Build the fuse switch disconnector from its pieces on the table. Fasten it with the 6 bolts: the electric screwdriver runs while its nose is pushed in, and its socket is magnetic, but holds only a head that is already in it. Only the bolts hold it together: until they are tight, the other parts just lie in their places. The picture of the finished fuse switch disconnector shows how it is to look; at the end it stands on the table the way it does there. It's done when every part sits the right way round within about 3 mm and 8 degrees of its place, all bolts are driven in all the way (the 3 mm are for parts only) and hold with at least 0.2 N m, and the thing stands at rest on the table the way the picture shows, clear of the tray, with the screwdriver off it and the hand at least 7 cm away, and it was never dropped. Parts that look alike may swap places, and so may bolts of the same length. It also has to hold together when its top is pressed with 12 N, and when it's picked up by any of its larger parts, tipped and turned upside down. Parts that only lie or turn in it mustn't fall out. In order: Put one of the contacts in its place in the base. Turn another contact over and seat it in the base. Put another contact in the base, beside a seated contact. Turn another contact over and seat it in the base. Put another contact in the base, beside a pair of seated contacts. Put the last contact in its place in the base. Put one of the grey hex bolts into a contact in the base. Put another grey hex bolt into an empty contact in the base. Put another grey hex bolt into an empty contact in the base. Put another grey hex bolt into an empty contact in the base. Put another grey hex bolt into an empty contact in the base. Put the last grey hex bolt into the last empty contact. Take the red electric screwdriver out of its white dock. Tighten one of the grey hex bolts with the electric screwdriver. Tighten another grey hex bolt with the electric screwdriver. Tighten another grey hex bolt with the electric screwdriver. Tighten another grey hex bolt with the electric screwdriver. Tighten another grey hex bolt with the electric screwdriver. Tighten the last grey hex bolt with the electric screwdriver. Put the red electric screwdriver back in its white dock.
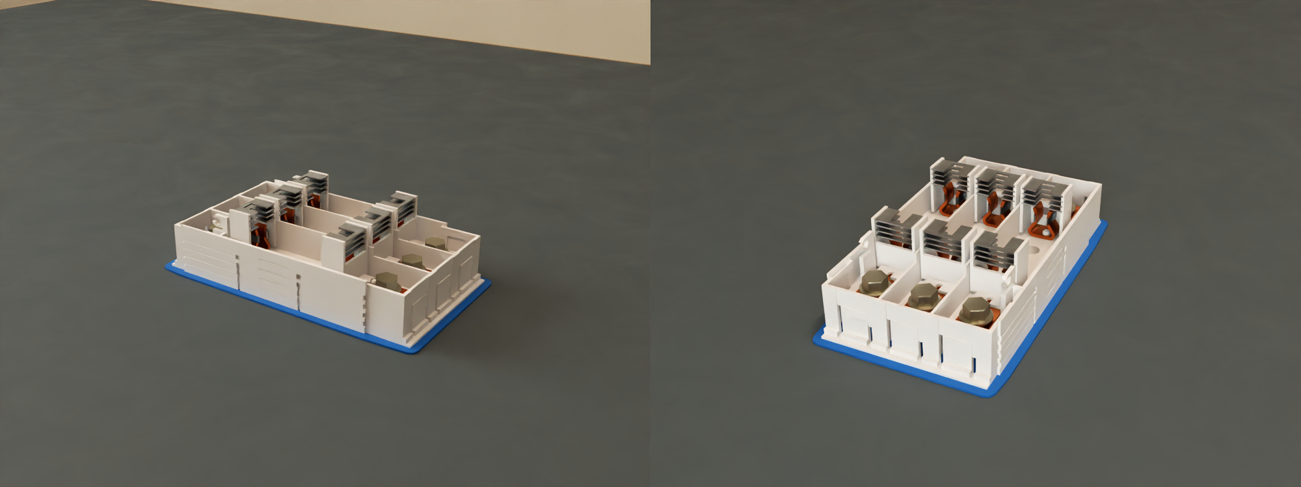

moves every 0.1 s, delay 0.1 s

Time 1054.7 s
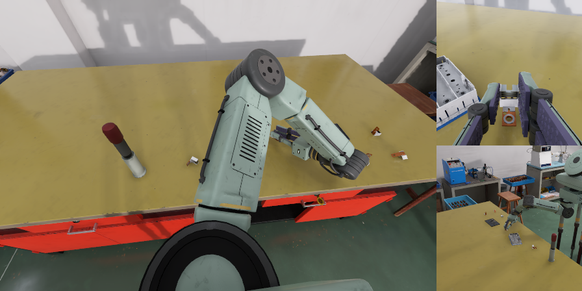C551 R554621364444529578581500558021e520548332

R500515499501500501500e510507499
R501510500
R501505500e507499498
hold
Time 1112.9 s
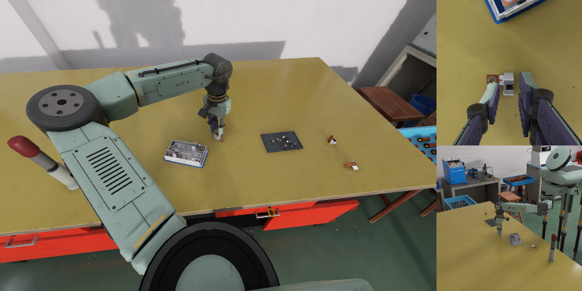C551 R496623373500600500423500564022e432552310

R500508500
R500505500
R500502500
R500501500
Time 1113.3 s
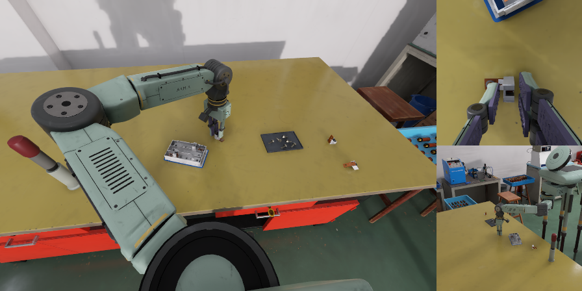C551 R496626373500600500423500564022e432554311

R500501500500500500478
hold
hold
hold
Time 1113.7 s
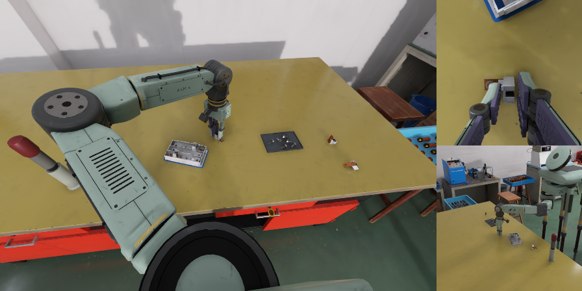C551 R496626373500600500423500564012e431554311

hold
hold
hold
hold
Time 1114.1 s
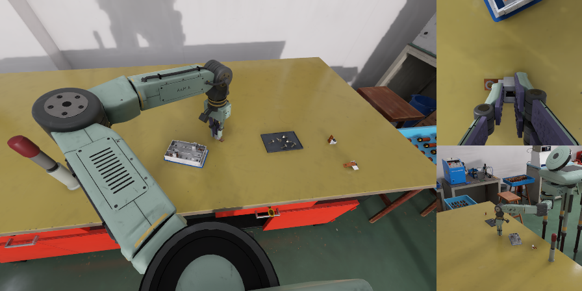C551 R496626373500600500423500564012e431554311

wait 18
R500499500
R500495500
R500491500
R500484500
R499479499500499499500e500488495
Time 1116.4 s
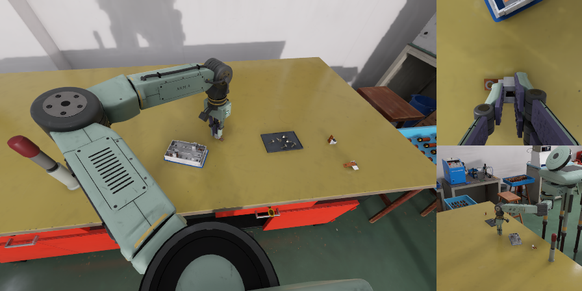C551 R496624373500600500423500564011e431553310

R497474498500498499500
R494475494500497500500
R488479487500493501500
R481485479500489501500e483498478
